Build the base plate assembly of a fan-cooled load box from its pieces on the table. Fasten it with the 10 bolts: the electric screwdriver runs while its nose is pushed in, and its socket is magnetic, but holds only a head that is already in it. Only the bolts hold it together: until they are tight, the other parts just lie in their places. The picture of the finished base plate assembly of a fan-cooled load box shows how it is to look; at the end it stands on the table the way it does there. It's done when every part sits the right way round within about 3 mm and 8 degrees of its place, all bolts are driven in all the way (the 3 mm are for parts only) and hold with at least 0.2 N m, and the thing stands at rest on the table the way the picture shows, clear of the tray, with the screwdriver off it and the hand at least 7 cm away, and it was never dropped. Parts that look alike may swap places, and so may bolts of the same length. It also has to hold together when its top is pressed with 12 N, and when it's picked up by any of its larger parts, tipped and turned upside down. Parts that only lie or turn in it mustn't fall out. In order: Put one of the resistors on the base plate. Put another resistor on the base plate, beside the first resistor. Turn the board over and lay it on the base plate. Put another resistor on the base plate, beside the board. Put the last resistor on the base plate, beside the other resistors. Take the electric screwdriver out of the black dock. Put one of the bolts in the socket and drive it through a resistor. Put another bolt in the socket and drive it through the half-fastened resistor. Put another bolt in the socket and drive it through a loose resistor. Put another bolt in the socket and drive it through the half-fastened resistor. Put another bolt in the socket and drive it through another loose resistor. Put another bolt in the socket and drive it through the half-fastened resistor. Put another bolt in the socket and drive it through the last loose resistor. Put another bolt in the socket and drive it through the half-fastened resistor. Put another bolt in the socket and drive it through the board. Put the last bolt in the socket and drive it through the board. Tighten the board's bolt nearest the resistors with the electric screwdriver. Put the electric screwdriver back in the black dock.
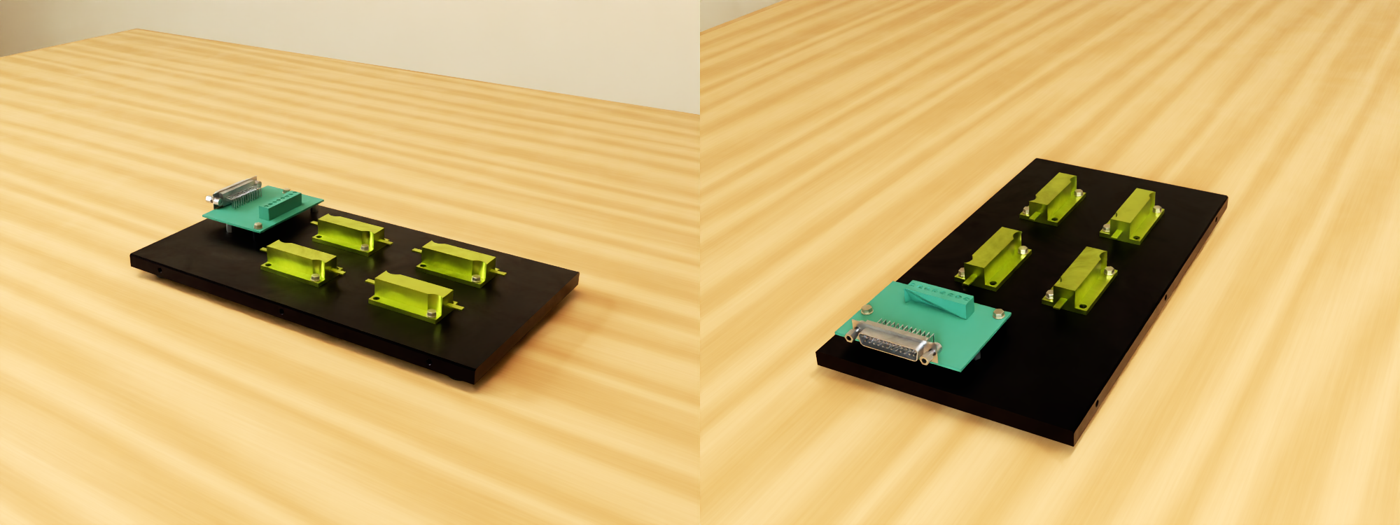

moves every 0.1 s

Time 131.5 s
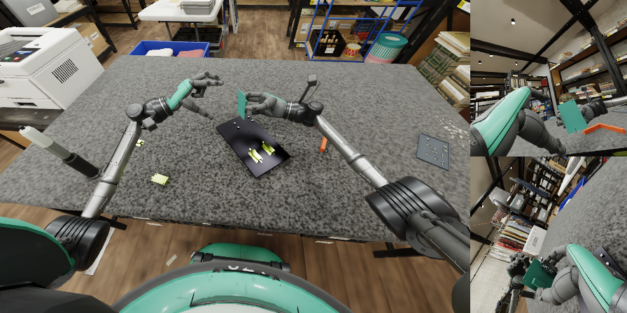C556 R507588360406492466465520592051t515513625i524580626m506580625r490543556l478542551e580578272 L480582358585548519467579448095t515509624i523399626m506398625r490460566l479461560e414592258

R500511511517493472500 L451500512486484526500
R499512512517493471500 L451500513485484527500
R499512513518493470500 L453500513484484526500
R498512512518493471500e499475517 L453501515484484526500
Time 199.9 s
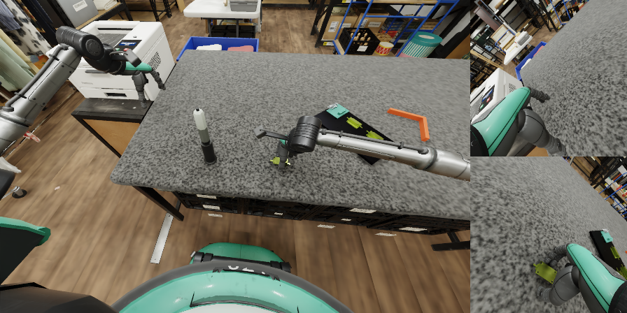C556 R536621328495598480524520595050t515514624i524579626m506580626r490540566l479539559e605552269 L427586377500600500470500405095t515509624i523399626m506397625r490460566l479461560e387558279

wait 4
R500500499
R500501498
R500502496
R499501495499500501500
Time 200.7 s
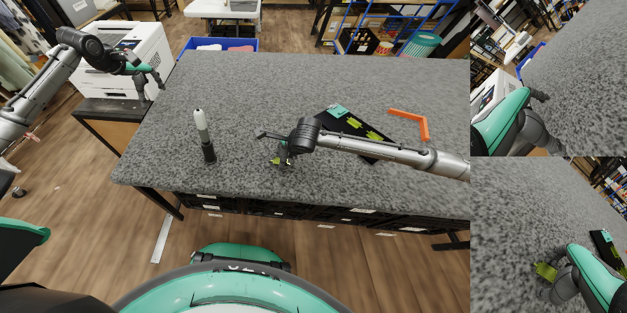C556 R537621327495598480524520595050t515514624i524579626m506580626r490540566l479539559e605553269 L427586377500600500470500405095t515509624i523399626m506397625r490460566l479461560e387558279

R499499494
R498497495
R498496495
R499495495
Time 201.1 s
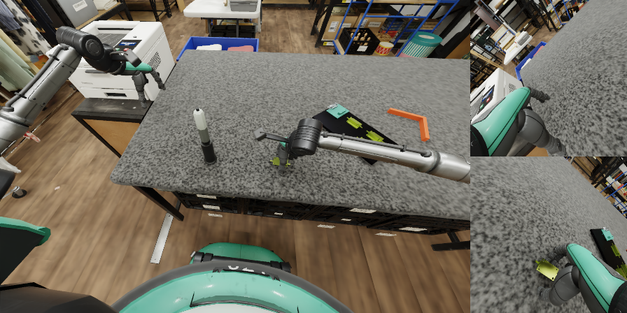C556 R536620325494598479524521595050t515514624i524580626m506580626r490540566l479539559e606552268 L427586377500600500470500405095t515509624i523399626m506397625r490460566l479461560e387558279

R499494495
R499494494
R499495493
R499496492
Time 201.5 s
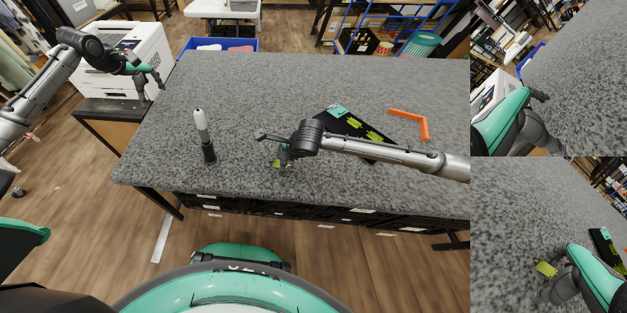C556 R535618323495598480524521595050t515514624i524580626m506580626r490540566l479539559e606552268 L427586377500600500470500405095t515509624i523399626m506397625r490460566l479461560e387558279

R498497492
R498497492
R498497491
R498497492
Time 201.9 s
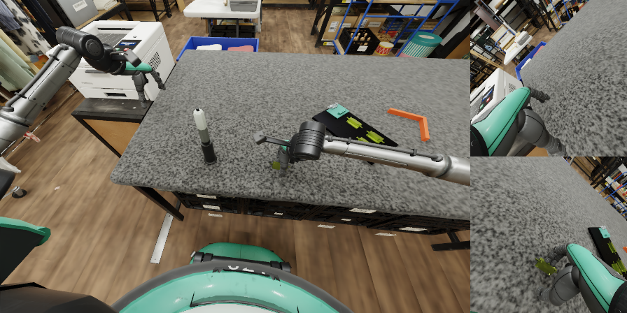C556 R535617320495598480524521595050t515514624i524580626m506580626r490540566l479539559e607552267 L427586377500600500470500405095t515509624i523399626m506397625r490460566l479461560e387558279

R498497491
R498497491
R498498490m500499500e501497500
R498499490
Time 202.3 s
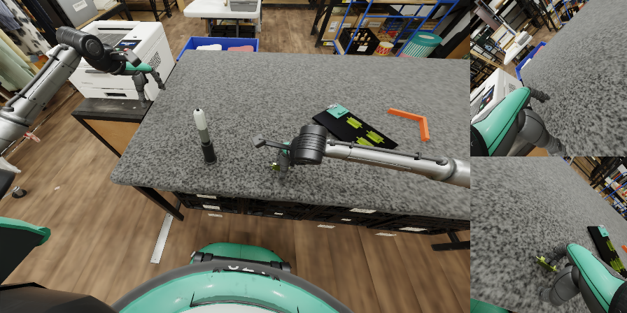C556 R534616316495598480524521595050t515514624i524580626m506580626r490540566l479539559e608551266 L427586377500600500470500405095t515509624i523399626m506397625r490460566l479461560e387558279

R498498491
R498497492
R498496495501500499500
R499494498505500499500
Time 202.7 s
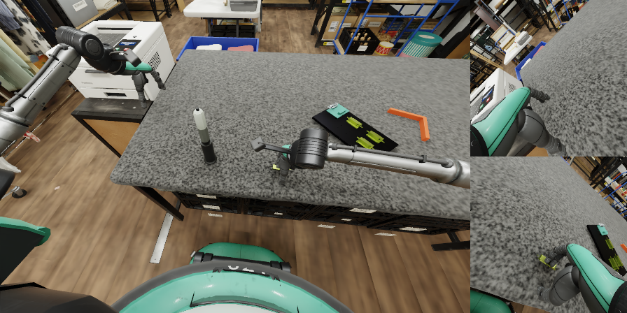C556 R533615313495598480524520595050t515514624i524580626m506580626r490540566l479539559e608551266 L427586377500600500470500405095t515509624i523399626m506397625r490460566l479461560e387558279

R500493500508500498500t500504500i500495500m500495500
R502492503511500498500t500505500
R502492506512500497500i500495500m500494500
R503493509512500497500t500504500i500495500m500495500
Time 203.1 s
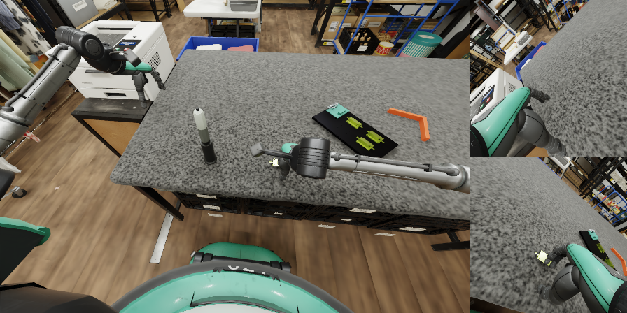C556 R534612315498600494525506597041t515518624i524575626m506575626r490540566l479539559e609551265 L427586377500600500470500405095t515509624i523399626m506397625r490460566l479461560e387558279

R503494509510500497500t500504500
R503496508507500498500
R502497505504500499500i500498500m500497499r500500499
R501499502502500500500t501506499i499496499m500496499r500500498l500500498
